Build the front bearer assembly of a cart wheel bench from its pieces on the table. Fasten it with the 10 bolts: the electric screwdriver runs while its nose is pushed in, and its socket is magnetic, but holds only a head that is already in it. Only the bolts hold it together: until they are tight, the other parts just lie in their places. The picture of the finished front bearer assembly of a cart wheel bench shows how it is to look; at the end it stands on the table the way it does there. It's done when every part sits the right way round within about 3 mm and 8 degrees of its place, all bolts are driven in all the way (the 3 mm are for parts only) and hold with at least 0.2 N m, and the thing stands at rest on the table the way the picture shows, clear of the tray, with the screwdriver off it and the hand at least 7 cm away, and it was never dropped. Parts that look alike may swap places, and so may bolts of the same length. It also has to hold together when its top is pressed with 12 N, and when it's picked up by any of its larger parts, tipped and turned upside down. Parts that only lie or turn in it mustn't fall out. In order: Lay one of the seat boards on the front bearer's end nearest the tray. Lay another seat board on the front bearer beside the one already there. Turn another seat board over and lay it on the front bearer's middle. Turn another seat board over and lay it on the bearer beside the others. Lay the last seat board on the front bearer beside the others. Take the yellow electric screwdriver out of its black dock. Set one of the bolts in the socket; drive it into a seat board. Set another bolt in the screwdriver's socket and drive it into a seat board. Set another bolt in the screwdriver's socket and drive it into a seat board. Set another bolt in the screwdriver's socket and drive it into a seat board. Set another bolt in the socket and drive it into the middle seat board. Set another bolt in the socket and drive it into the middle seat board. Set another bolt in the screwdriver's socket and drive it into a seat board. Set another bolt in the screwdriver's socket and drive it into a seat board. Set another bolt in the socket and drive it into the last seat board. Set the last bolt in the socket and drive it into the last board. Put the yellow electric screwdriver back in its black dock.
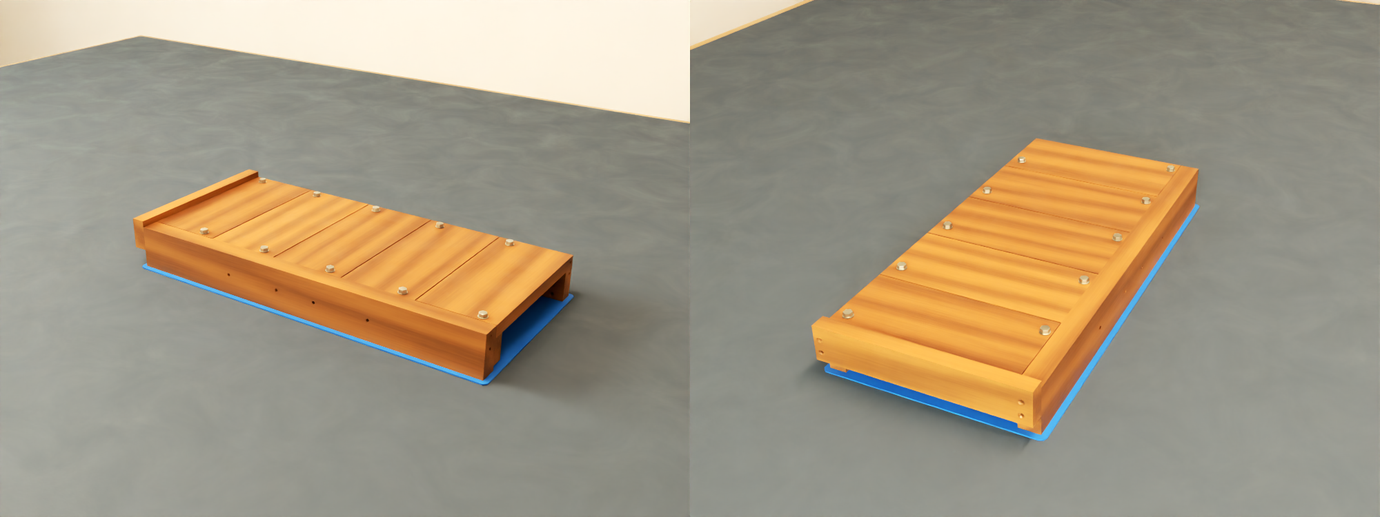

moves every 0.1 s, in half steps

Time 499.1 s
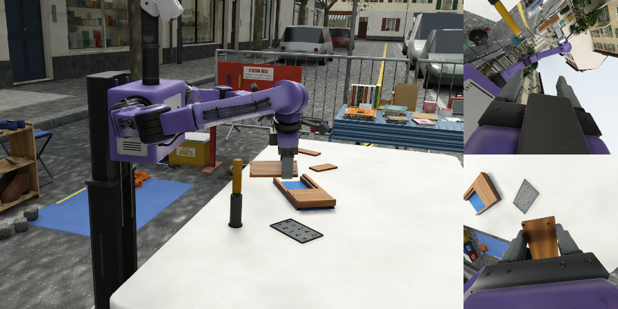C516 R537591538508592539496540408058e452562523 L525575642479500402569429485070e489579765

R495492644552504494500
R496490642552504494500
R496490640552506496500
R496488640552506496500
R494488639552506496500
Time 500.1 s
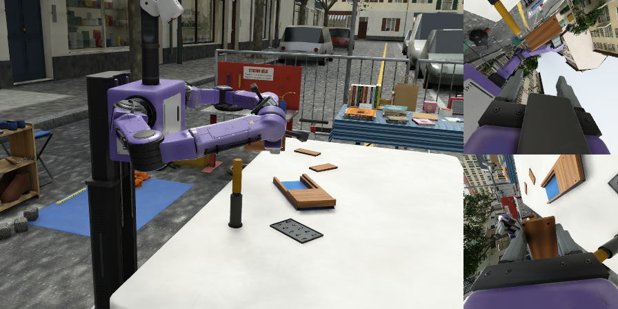C516 R535588597516541590497591459058e448579521 L525575642479500402569429485070e489579765

R494488633554504497500
R494494628551502498500e523568526
R496502621547502499500
R495524599539502498500
R495554574530502499500
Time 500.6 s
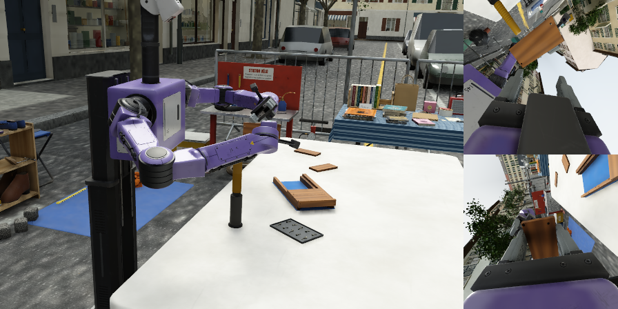C516 R534587623517508598498600492058e453592526 L525575642479500402569429485070e489578765

R496580545519502500500
R499596523
R499590508
R499572504
R499546502
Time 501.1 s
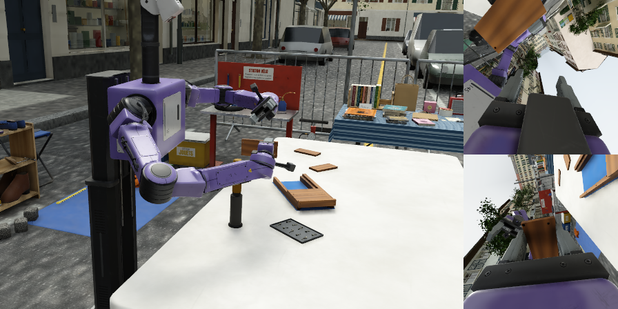C516 R533605629518500598499600500058e452603531 L525575642479500402569429485070e489578765

hold
R500508500
hold
hold
hold
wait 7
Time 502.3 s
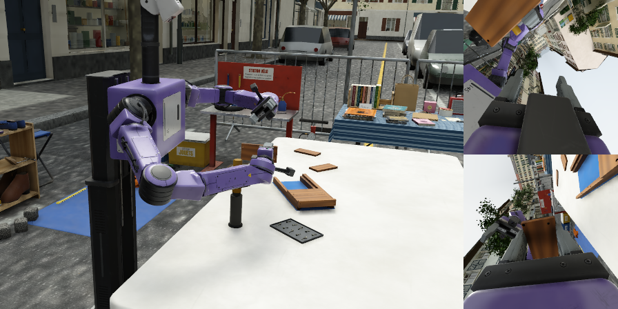C516 R533608629518500598498600500058e452604531 L525575642479500402569429485070e489578765

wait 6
L503502499
L505506497503498503500e501508498
L509514497506494508500
L514518496509492511500
L518524495512490514500
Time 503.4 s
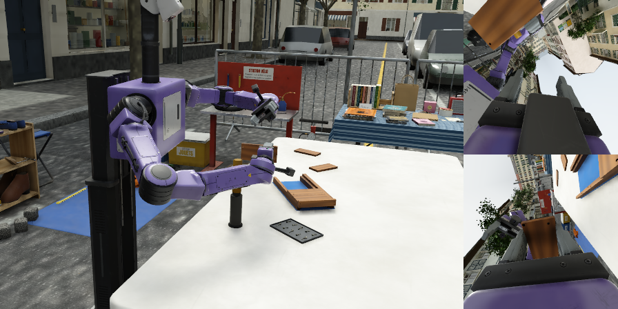C516 R533608629518500598498600500058e452604531 L527577642482503402573433485070e489579765

L523528495513488517500
L527534494516486522500
L532538494517482525500e505498497
L538542494518478527500
L542544495518474529500
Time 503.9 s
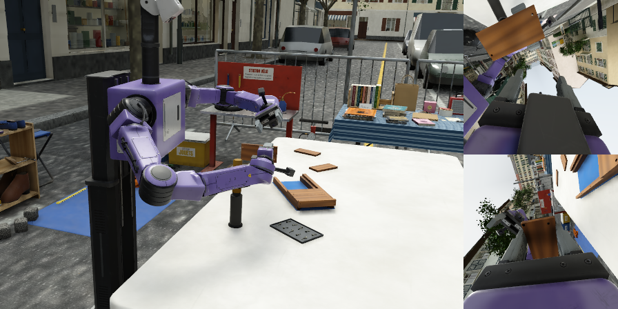C516 R533608629518500598499600500058e452604531 L534585640493513401585449487070e490578764

L547544499517472531500e505496497
L548546501514468534500
L554544503512466535500
L555544505509464537500e506492496
L559540507505462535500
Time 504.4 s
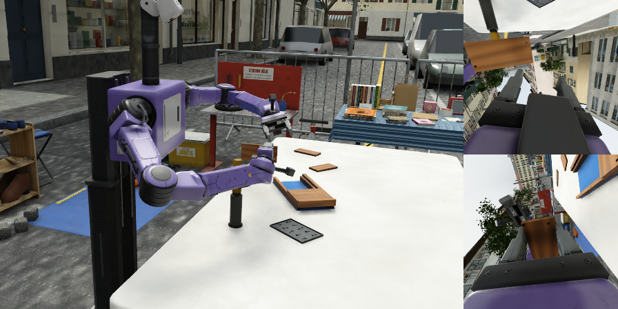C516 R533608629518500598499600500058e452605531 L545594641512522403596473505070e491577763

L558536509503460537500e506494496
L559530511497458535500
L557526512493458535500e506490496
L556520514486458535500
L552512515481462534500e506488496
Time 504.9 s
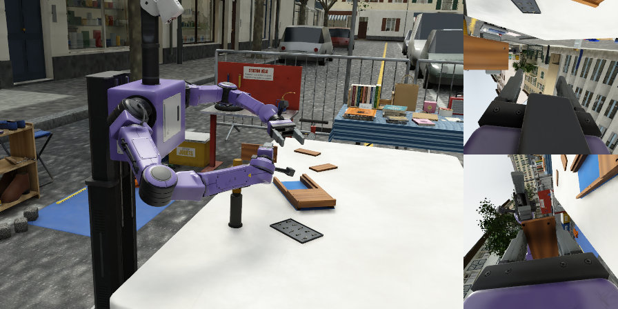C516 R533608629518500598498600500058e452605531 L557600643534524409594499535070e493575762

Re497498501 L548506514475464532500
L542500512471468530500
L537494510467474531500e506488494
L528492509463480530500e506492496
L519486506458486531500e506490496
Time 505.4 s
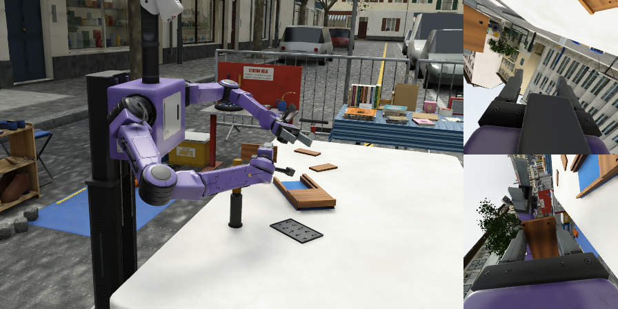C516 R533608629518500598498600500058e452604531 L565600645548513413582529549070e494573761

L511482506456492532500e506486496
L501482503456498530500e506486496
L492482499458504531500
L480484496460512531500e506486496
Re501504498 L472488495462518534500
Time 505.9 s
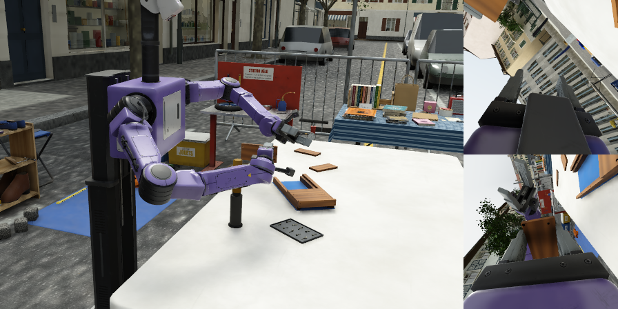C516 R533608629518500598499600500058e452604531 L564596645545497411572560534070e495570760

L466492495465524535500e504482493
L460496495471528537500
L455496496475532536500
L451502496479534537500
L446508499483536539500
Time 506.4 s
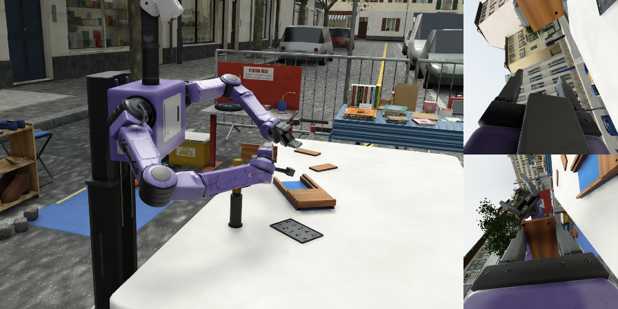C516 R533608629518500598499600500058e452605531 L555596644527488404557582506070e496567759

L445512501489536541500
L444516505495536540500
L445520507498534539500
L446522510503534537500
L448522510505532535500e503492499
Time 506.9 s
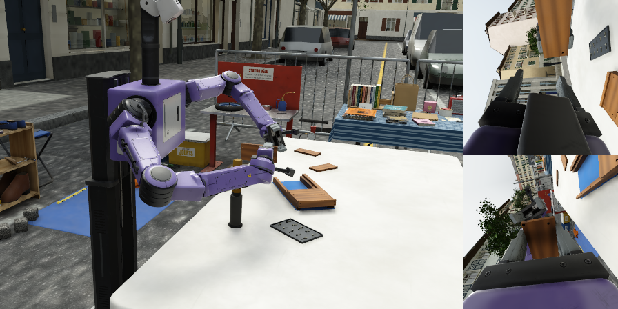C516 R533608629518500598499600500058e452605531 L543599646505490401531595492070e496563758

L452524512508530534500
L456524513509526530500
L460524514510524528500
L467520512509522524500
L471516512510518520500e501496498
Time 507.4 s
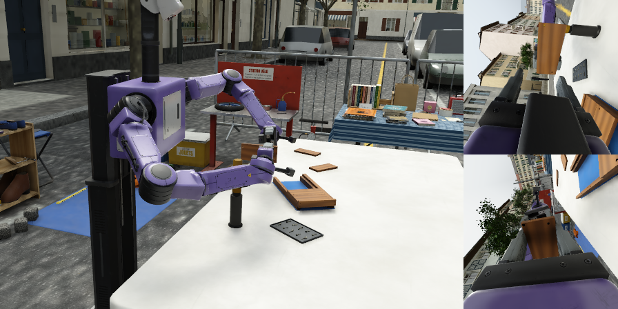C516 R533608629518500598498600500058e452604531 L535604648488495401508599494070e497561758

L476514509509514518500
L482512509508510513500
L487508506505508510500
L492504504
hold
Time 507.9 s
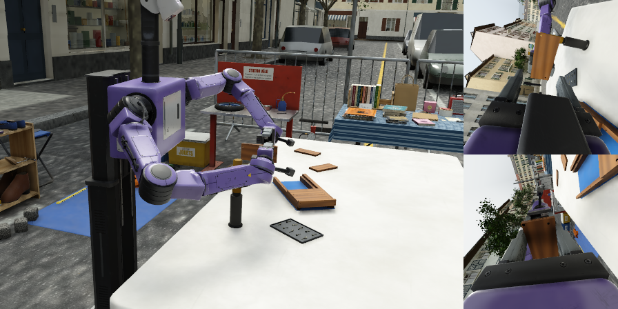C516 R533608629518500598498600500058e452604531 L531606650482499402500600499070e497561757

hold
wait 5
L497500495
L496502486
L494500473
L494500460
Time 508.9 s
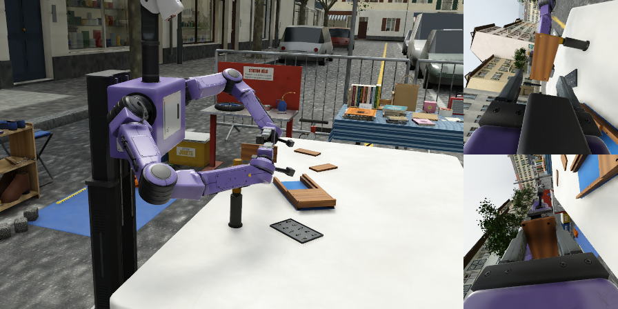C516 R533608629518500598498600500058e452604531 L531606648482499402500600499070e497561756

L493498458
L493500464
L495500477
hold
hold
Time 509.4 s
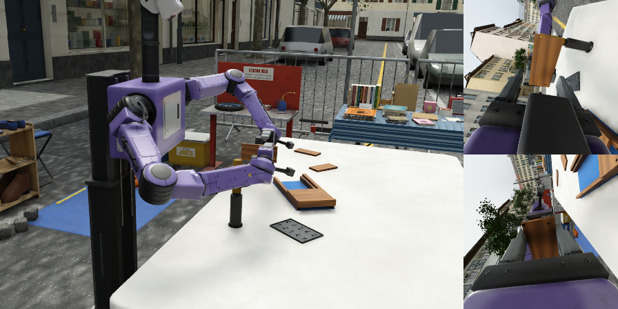C516 R533608629518500598498600500058e452604531 L530606641482499402500600499070e500561753

hold
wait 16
L497500497
L494502492
L487502483
L483504475
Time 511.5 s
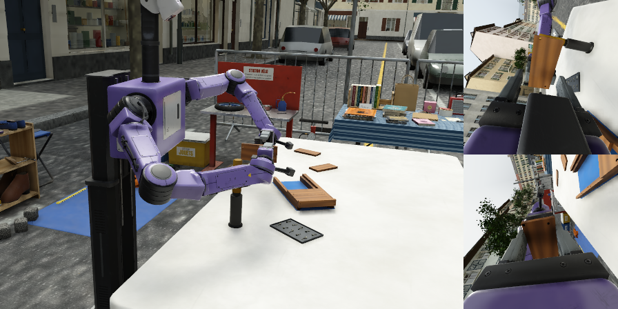C516 R533608629518500598498600500058e452604531 L529607640482499402500600499070e501561752

L481504468499500502500
L482506467
L485504468
L490502472
L495502477
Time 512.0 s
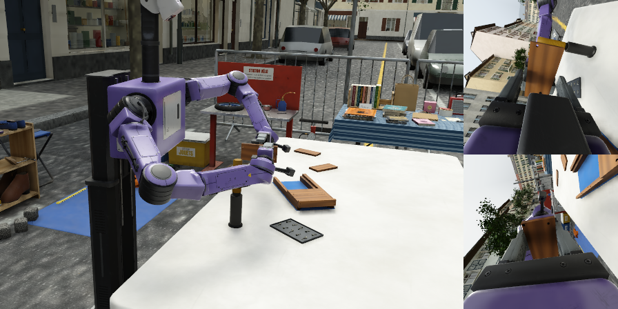C516 R533608629518500598498600500058e452604531 L525607633482498402499600498070e503562749

L497502484
hold
L499500496
hold
hold
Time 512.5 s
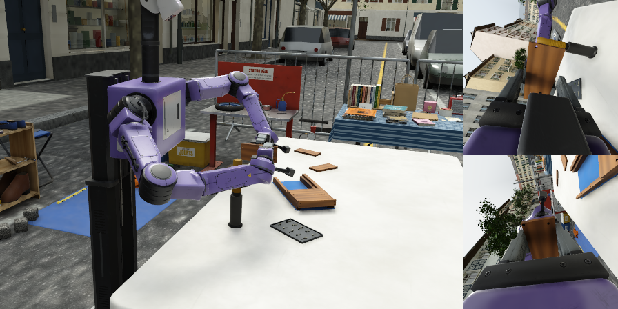C516 R533608629518500598498600500058e452604531 L525608631482498402499600498070e504563748

L498500499500500500460
L498500499500500500460
L500500500500500500460
L500500500500500500490
L500500500500500500490
L500500500500500500490
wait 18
R500500500500500500516
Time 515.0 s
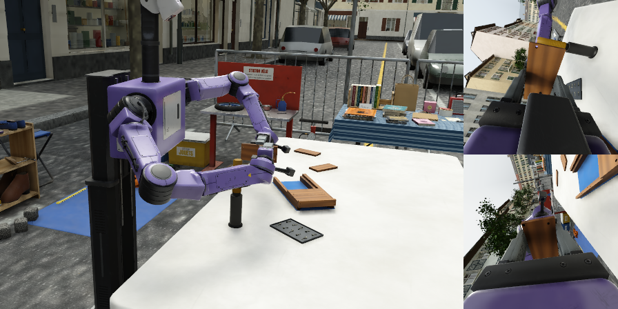C516 R533608629518501598499600500058e452604531 L525608631482498402499600498058e504563748

hold
hold
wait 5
L499498502
R498498499 L501498504
R496498492 L503498511501500498500
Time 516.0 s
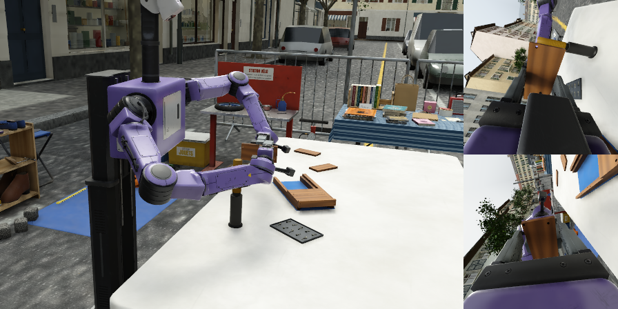C516 R533608629518501598499600500074e452604531 L525608632482498402499600498058e504562748

R494498479 L505500518501500496500
R492500460 L510504528504502487500
R487500437 L518512535510502470500
R484500419 L528520537517506449500
R483500412 L537526533524508426500
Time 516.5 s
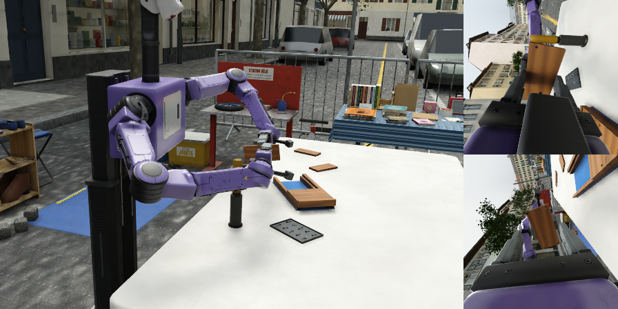C516 R531608618518501598498600500074e447601527 L529610638481508402520598505058e502560751

R484500421 L543532529529514413500
R486498439 L546534528534520404500
R490498461 L549536529534528404500
L550538527536534404500
L552538528535542406500e508456463
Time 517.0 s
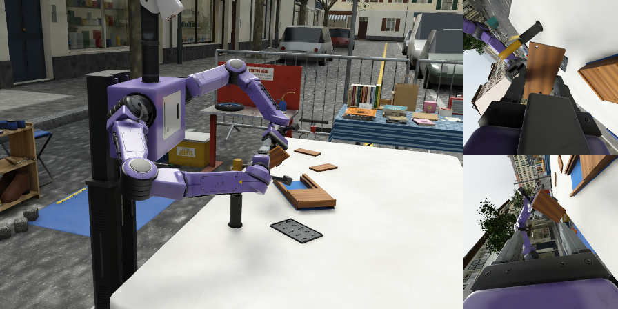C516 R529607607518501598498600500074e441598524 L539617644482544412580559513058e502549747

L552536528536548411500
R500500500 L551534530536554415500
L551534531540560418500
L550534533540564423500
L550534533540570429500
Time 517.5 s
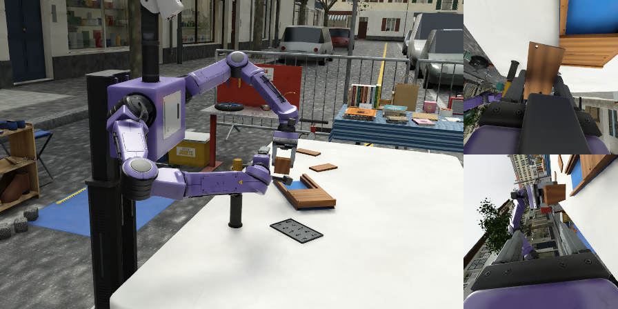C516 R529608607518501598498600500074e441598524 L550625651487575436598501481058e504541736

L552532534540574435500
L550530533543578440500e514488439
L552530534543582447500
L550530533545586454500
L550530533545586460500
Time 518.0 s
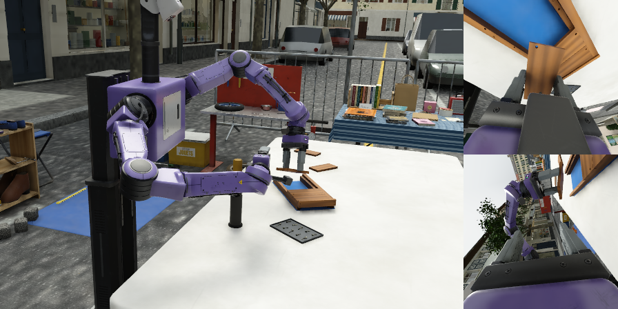C516 R529607607518501598498600500074e441598524 L561632658493595469564480425058e507539723

L544528531544582468500
L539532528540572475500
L530538518531554483500
L519544513520536490500
L510548508
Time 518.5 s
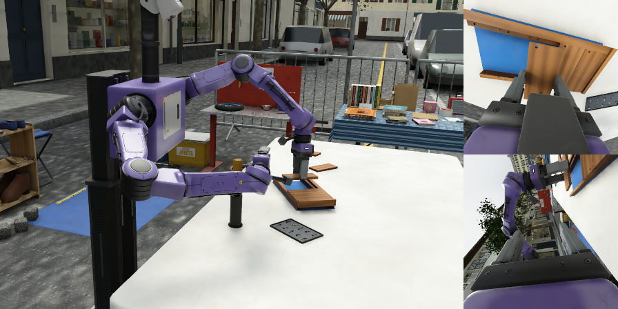C516 R529608607518501598498600500074e441598524 L568639662500600494523494403058e510542712

L505544504e513528494
L501536503
L500522500500500500500
hold
hold
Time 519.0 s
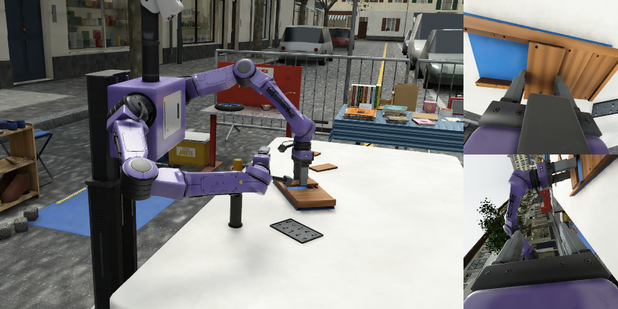C516 R529608607518501598498600500074e441598524 L569645663500600495521495402058e512546710

L498500499
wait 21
L500500500
L500502500
L500506500498500499500
L500508500
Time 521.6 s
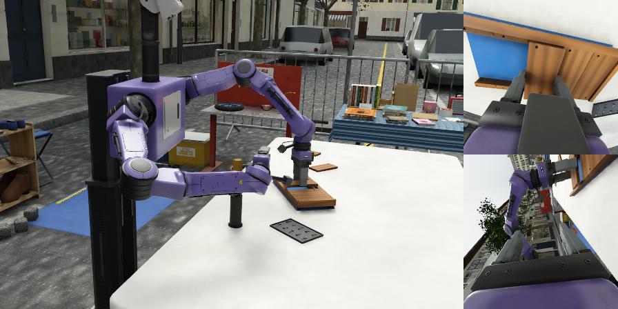C516 R529608607518501598498600500074e441598524 L568646663500600495521495402058e512546710

L500508500
L500508500
L502508501
L502508501
L502506501
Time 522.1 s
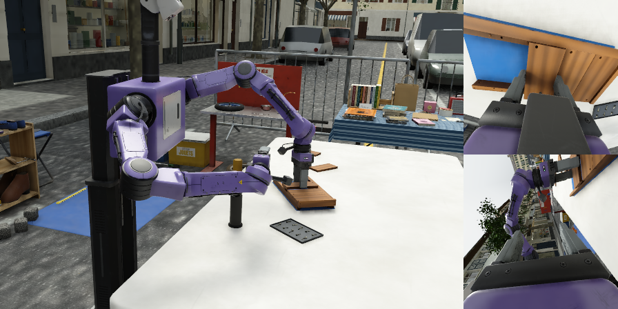C516 R529608607518501598498600500074e441598524 L569648663500600494521494402058e513548710

L500504500
L501502498
L501502498
L503504499
L502504501
